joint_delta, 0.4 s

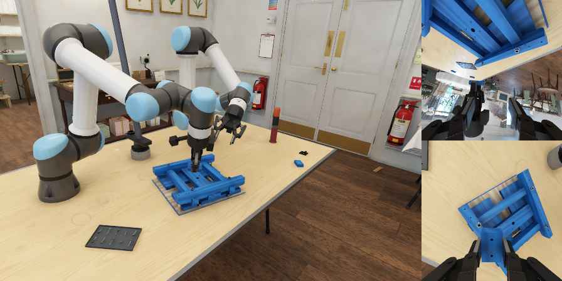R joints 16 15 96 98 76 -30, 503 -92 184, -29 17 -94, -65 69 32, 31. L joints 1 -1 135 162 39 -40, 489 89 234, 28 -79 -55, 86 46 -22, 57. Camera 1106 -685 624, -62 69 -38, 73 68 4

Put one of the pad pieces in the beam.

R511453647710621280492 L405443453236573338500
